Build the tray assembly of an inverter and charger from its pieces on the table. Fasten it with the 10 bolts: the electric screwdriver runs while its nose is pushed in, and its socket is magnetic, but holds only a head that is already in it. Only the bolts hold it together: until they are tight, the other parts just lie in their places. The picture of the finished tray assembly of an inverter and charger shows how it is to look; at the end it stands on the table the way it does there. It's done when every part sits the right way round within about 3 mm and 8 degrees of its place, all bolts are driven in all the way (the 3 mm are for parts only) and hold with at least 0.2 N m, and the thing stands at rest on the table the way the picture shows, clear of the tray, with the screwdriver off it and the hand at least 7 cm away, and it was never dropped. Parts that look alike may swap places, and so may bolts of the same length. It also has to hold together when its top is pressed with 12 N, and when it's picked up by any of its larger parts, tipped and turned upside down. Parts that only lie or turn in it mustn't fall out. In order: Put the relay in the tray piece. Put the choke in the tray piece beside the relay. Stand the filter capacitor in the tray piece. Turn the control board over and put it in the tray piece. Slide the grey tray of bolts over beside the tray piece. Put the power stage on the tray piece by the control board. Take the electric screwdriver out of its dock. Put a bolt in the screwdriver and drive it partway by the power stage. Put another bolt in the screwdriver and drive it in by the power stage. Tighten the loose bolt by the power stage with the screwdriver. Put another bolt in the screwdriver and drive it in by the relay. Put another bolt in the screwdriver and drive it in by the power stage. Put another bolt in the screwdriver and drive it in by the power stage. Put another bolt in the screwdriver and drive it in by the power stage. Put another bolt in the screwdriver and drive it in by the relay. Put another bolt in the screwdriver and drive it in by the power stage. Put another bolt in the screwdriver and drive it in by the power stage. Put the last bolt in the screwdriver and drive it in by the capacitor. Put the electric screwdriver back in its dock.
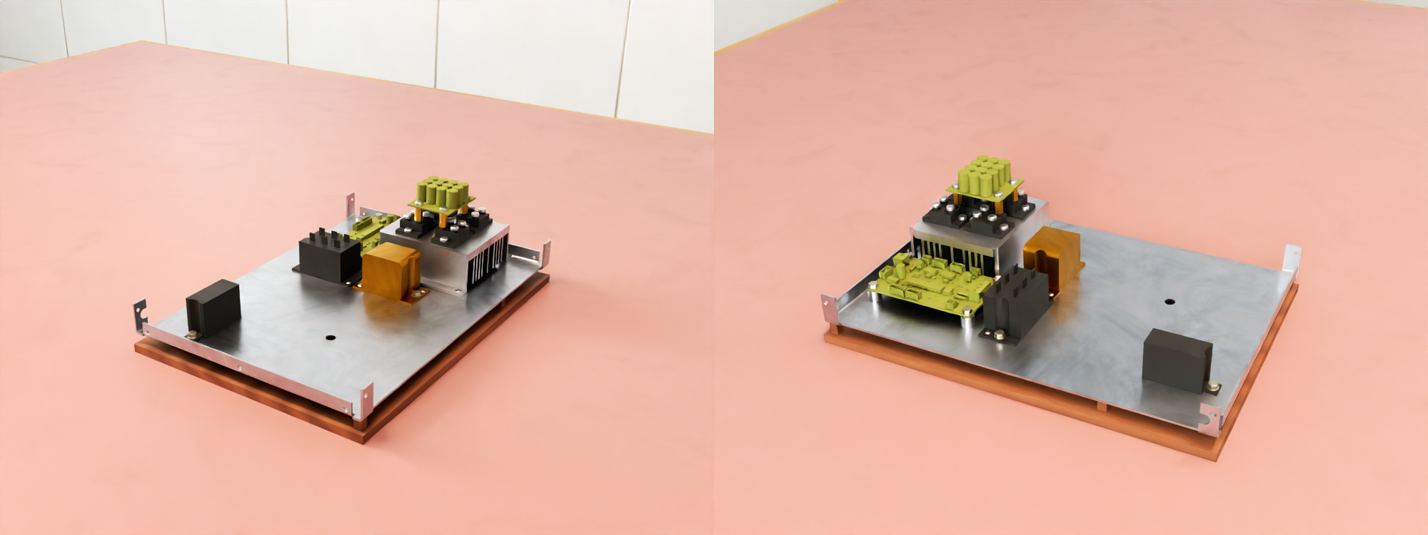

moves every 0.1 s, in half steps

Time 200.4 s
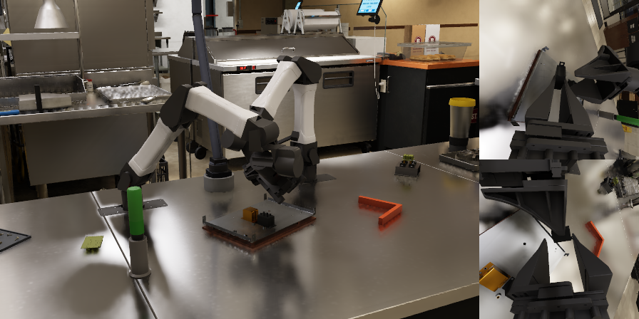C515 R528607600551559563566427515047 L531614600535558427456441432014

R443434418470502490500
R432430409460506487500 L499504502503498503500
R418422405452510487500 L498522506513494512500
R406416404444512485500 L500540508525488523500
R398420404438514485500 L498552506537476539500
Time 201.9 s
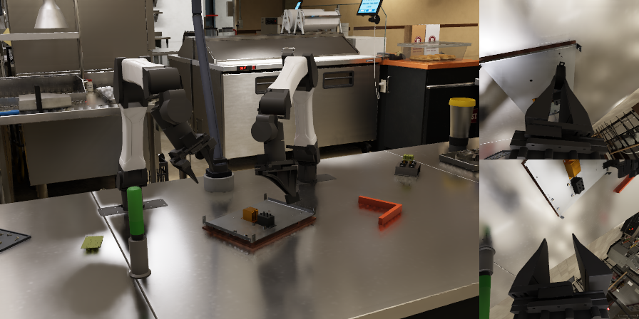C515 R475590549555583491577453543047 L534621592500598478551481416014

R338500439455516535500 L490502491530448552500
R337498452458516538500 L492528498523462537500
R334498461462516541500 L494548509520476526500
R334502471468514543500 L494556513516490517500
R334516478477514546500 L496554514512498509500
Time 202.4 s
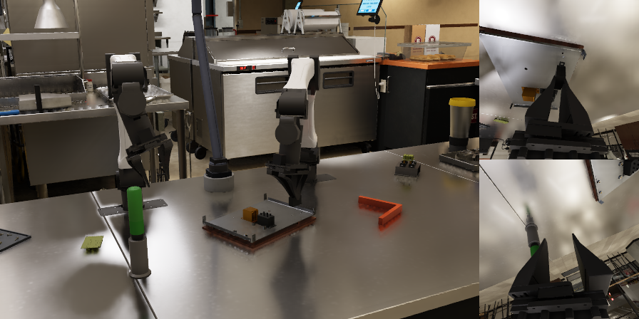C515 R446591541536588470589477539047 L535622590484598486570501429014

R335540480491512547500 L497546510
R342558486504512547500 L499536502507500506500
R354564496511512542500
R370562504515510535500
R396558509517508528500
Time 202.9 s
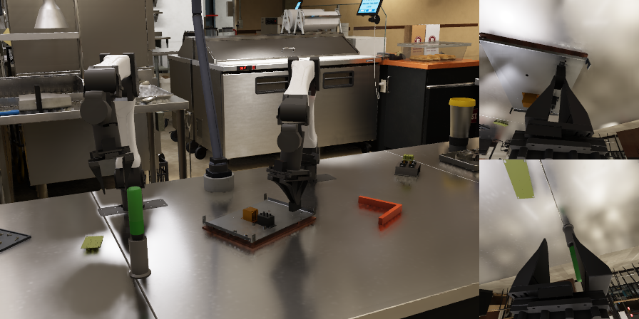C515 R420597540512594467596498529047 L535626591483598489571505429014

R421550510515506521500
R448536507510502515500
R468526504
hold
hold
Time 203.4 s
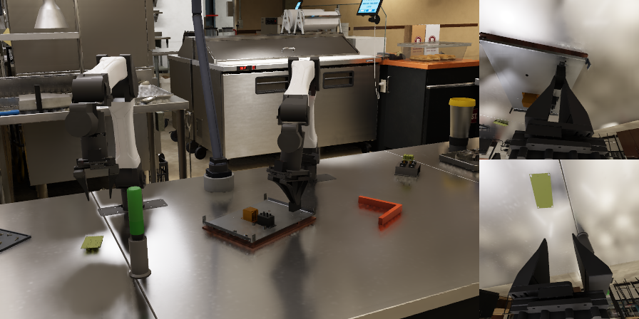C515 R411602542504596472596504526047 L535626591482598489571505429014

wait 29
L499520498
L500522494
L500526492501502502500
L503528490
L503528490
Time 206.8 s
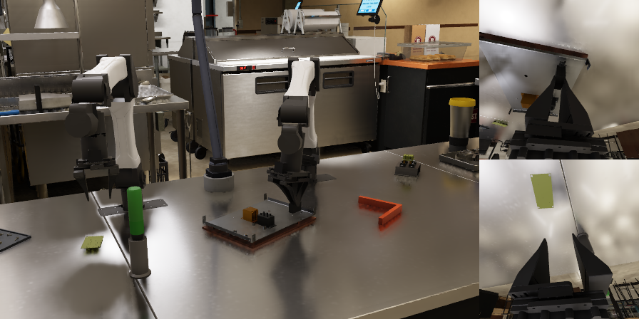C515 R411602542504596472596504526047 L535627590482598489571505429014

L505528491
L505528491
hold
L504526495503502503500
L501524496
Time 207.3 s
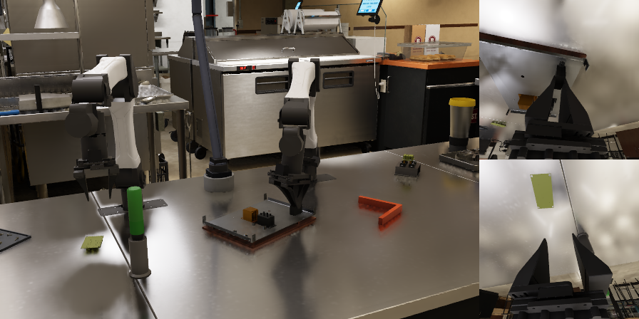C515 R411602542504596472596504526047 L536628589482598489571505430014

L499522496
L495522495
hold
hold
hold
hold
L497520497
L498516499504500501500
L501516504504500499500
L502520507506500500500
L502522509
R488516497503500505500
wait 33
L502520507
L499508502501500502500
L497496495492498506500
L498506499496498507500
L500524506503498505500
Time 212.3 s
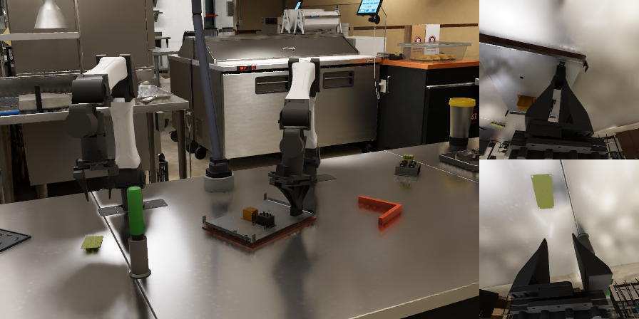C515 R411602542503596472596504526047 L536629589482598489571505430014

L499532510507498504500
L501538513509498505500
L500542516512498503500
L501546521514498504500
L501548521
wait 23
L500540516512500503500
L498520508506500502500
L498502499500500500500
L498500499
L498500499500500500514
L498500499500500500507
hold
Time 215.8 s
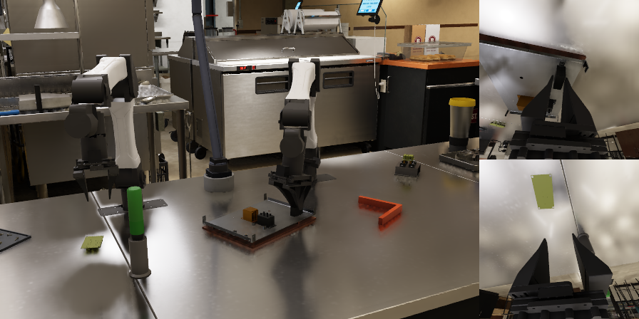C515 R411602542503596473596504526047 L536629590482598489571505430021

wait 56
R491512495
R494502484490498499500 L501492498
R498490470474496495504 L503480497498500501500
R491492464461498491500 L505472497
R482498468449500488505 L504468499496502501500
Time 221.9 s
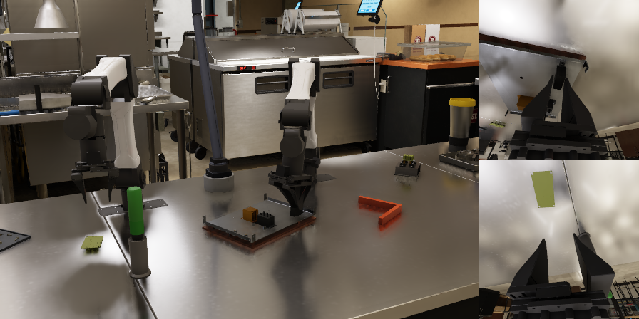C515 R410603540505595469596504526051 L536629590483598489571505430021

R470504481441504488500 L504464501498502501500
R462516494436506491503 L504460501
R459530505436508493500 L505452504498502501500
R457542513436510497500 L505446505498500501500
R463550513442510499500 L512438503496494499500
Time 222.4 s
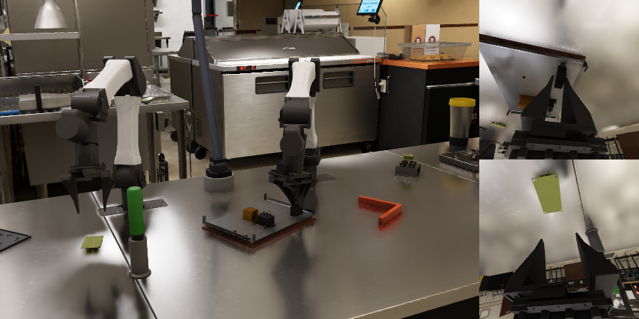C515 R403610547506584446599503517059 L537627591483598491571506430021

R473554509452508501500 L520430501495486496500
R490554497465504501500 L540426498495472496500
R505552489478502498500 L562426500495456496500
R505538483486502498500 L594436513499438496500
R499520479490504499500 L619450526504424495500
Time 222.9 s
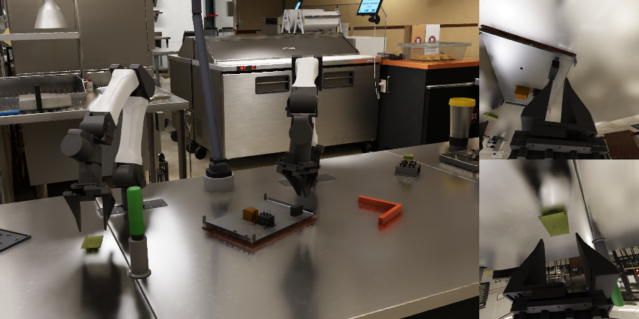C515 R401624553504576436599505511059 L542619590484598488580505440021

R497510481 L636456539506414493500
L641458545506406493500
L640458557506404493500
L635458566505402495500
L630460579505402495500
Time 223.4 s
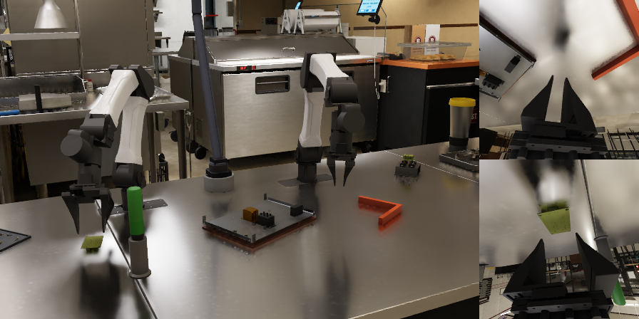C515 R400623550503574433599506510059 L568614594493598483599505489021

L623462587505402495500
L614466593505406497500
L600466589505414497500
L577472577505432497500
L552478562504448499500
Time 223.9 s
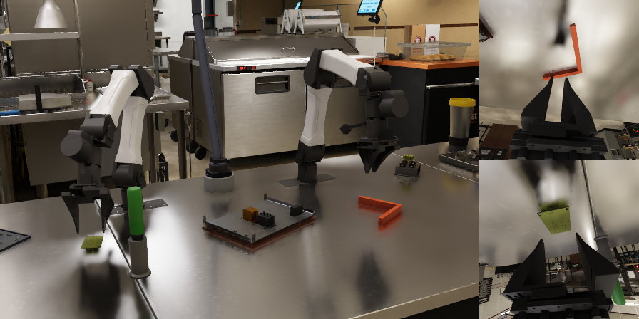C515 R400623550503574433599506510059 L591608607504598483591504541021

L527484547504466499500
L509488534
hold
hold
hold
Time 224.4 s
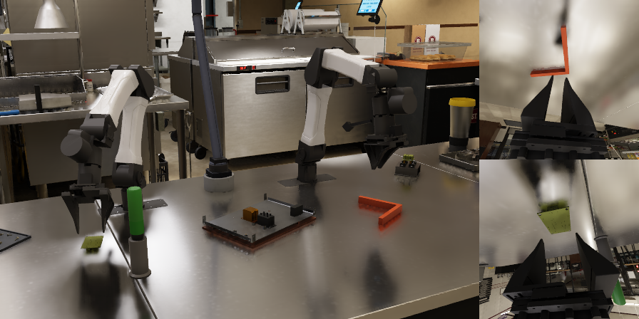C515 R400623550503574433599506510059 L595607610505599484585504552021

L497492520
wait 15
R502512499
R503510488497500497500
R506508477493500496500
R506516469
R507530467497500497500
R508538471501500498500
R508540479
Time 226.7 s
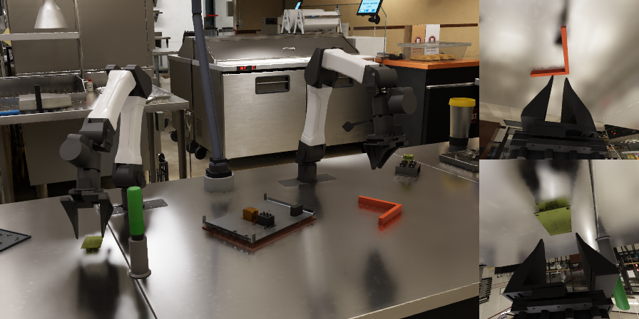C515 R401626547504574432599505511059 L595607610505599484585504552021

R504532485501502498500
R501522490500504500500
R500516492
hold
hold
